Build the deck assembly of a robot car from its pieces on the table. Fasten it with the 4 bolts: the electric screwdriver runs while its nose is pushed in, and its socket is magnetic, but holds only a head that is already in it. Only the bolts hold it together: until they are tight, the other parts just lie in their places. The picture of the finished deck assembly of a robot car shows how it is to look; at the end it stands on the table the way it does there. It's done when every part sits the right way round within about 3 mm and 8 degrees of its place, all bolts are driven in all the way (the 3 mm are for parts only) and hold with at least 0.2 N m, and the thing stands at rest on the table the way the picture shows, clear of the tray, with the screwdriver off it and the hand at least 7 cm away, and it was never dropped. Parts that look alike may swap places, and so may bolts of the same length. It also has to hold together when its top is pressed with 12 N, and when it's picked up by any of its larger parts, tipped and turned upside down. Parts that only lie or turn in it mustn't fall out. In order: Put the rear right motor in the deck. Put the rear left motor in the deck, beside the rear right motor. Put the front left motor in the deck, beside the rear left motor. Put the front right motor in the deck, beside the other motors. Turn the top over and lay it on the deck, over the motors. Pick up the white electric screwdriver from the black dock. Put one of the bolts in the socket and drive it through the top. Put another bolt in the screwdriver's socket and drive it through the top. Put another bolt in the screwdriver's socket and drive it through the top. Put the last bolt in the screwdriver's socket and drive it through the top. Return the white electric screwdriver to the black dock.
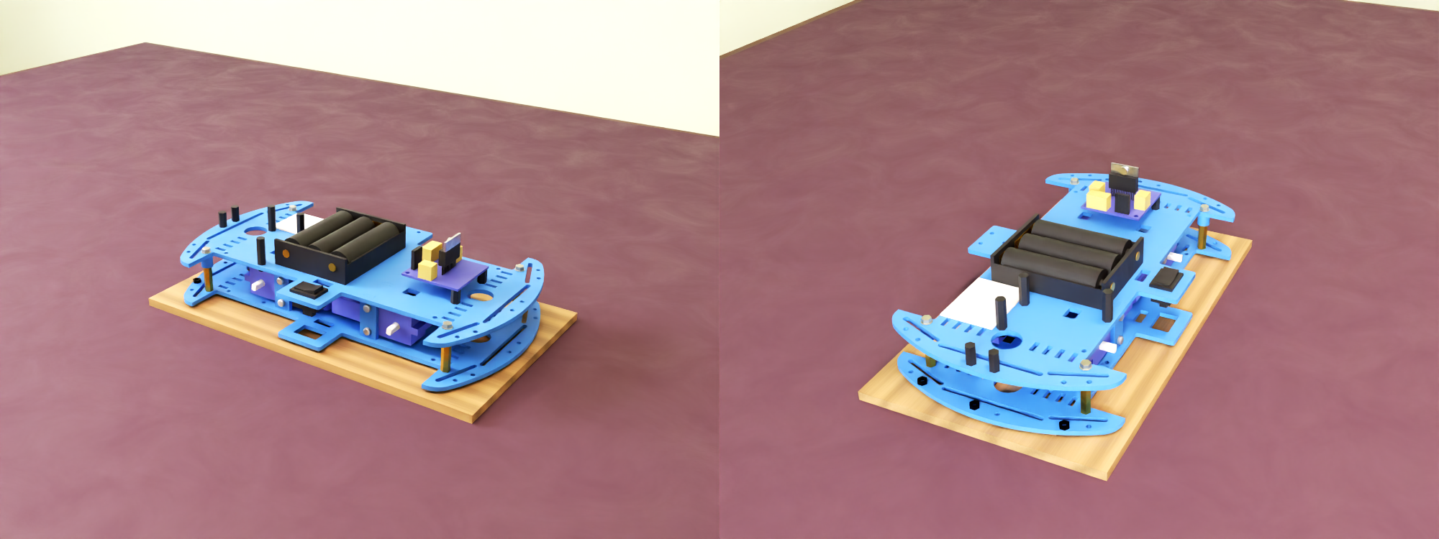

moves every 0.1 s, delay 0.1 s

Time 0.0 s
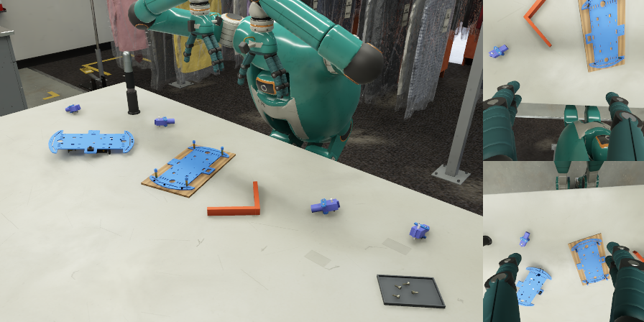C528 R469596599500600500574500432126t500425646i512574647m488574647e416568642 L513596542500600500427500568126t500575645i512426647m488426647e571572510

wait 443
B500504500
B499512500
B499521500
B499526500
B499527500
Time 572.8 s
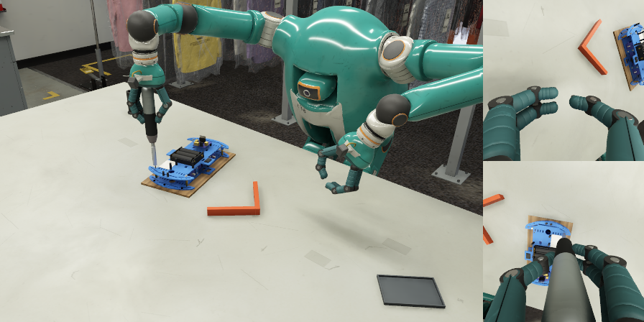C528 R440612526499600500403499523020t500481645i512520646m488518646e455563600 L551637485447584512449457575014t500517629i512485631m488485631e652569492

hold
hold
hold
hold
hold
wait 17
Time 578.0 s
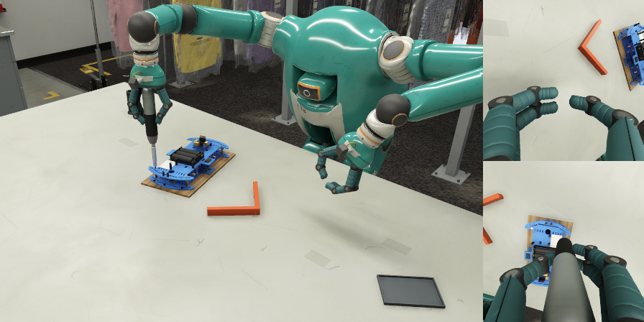C528 R441612526499600499403499523020t500481645i512520646m488518646e455563600 L551637485447584512449457575014t500517629i512485631m488485631e652569492

R500505500
R500506500
R500508501
hold
hold
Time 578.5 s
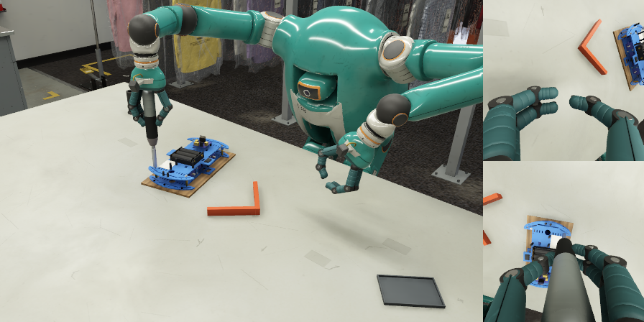C528 R441614526498600499403499523020t500481645i512520646m488518646e455564600 L551637485447584512449457575014t500517629i512485631m488485631e652569492

R500505500i500476490
R500506500
hold
R500506500
R500507500
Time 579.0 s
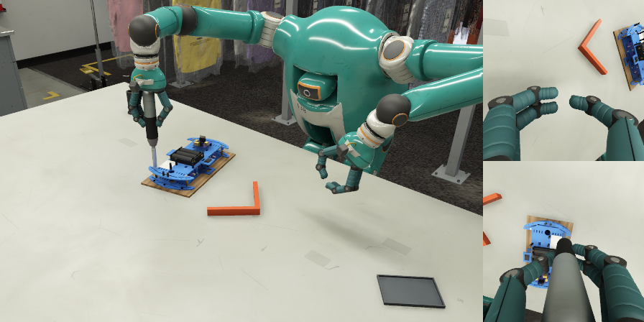C528 R441615526498600499403499524020t500481645i512520646m488518646e455564600 L551637485447584512449457575014t500517630i512485631m488485631e652569492

hold
hold
hold
hold
hold
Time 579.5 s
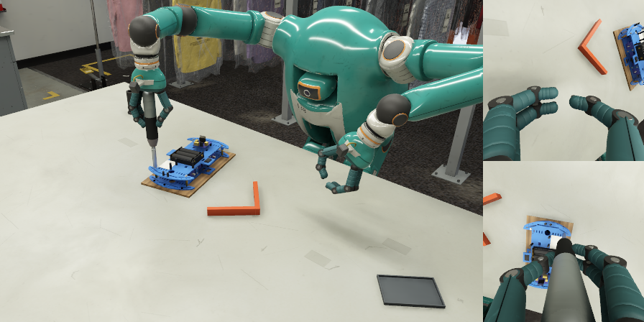C528 R441615526498600499403498524020t500481645i512520646m488518646e455564600 L551637485447584512449457575014t500517629i512485631m488485631e652569492

Re496531497
R500507501
R498510501
R499512500t500526487i500477491
R500514500
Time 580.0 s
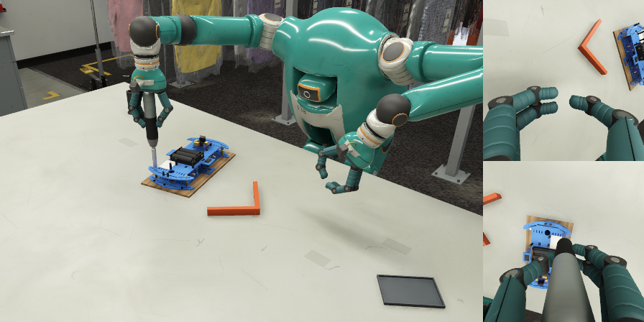C528 R441615526498600499403499523020t500481645i512520646m488518645e454571599 L551637485447584512449457575014t500517629i512485631m488485631e653569492

R500515500
R499517500
hold
R499518500
hold
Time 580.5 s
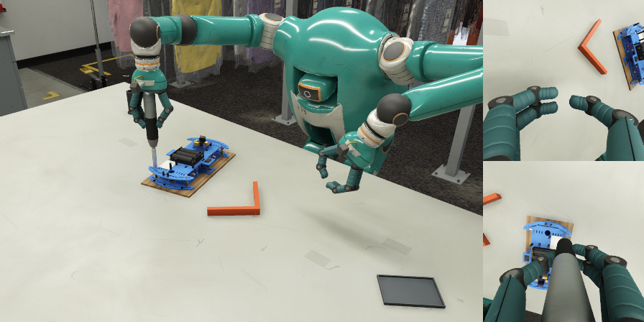C528 R441615526498600499403498524020t500482644i512520646m488518645e454572599 L551637485447584512449457575014t500517629i512485631m488485631e652569492

R499518500
hold
R498519500
hold
hold
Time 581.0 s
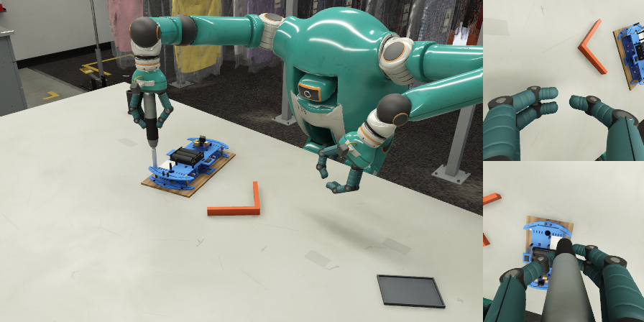C528 R441616526498600499403498524020t500482644i512520646m488518645e454572599 L551637485447584512449457575014t500517629i512485631m488485631e652569492

hold
hold
hold
hold
R499519501
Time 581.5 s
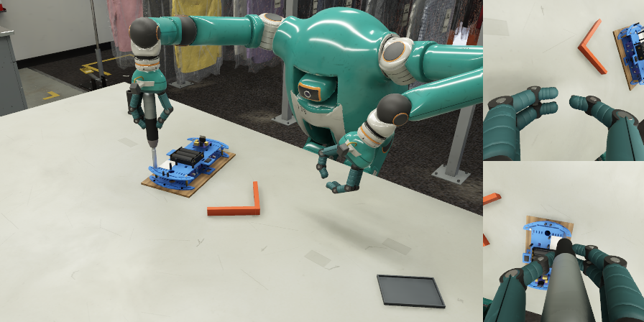C528 R441616526498600499403498524020t500482644i512520646m488518645e454572599 L551637485447584512449457575014t500517629i512485631m488485631e652569492

hold
hold
hold
hold
hold
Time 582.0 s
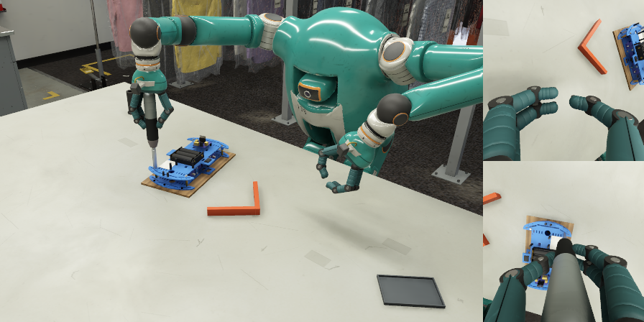C528 R441616526498600498403498523020t500482644i512521646m488518645e453572599 L551637485447584512449457575014t500517629i512485631m488485631e652569492

hold
Re504546491
hold
R497519501
hold
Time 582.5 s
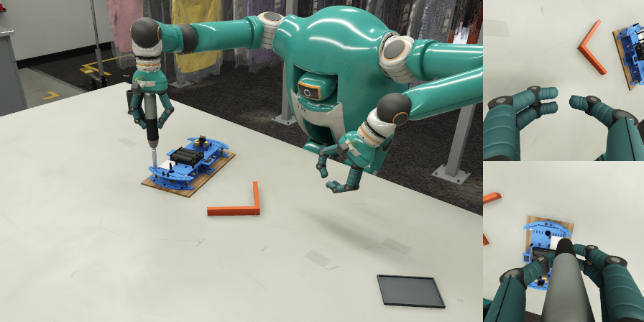C528 R441616526498600498403499523020t500482644i512521646m488518645e455581597 L551637485447584512449457575014t500517629i512485631m488485631e652569492

hold
hold
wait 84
R498518500
R499513500
R499507501e499499502
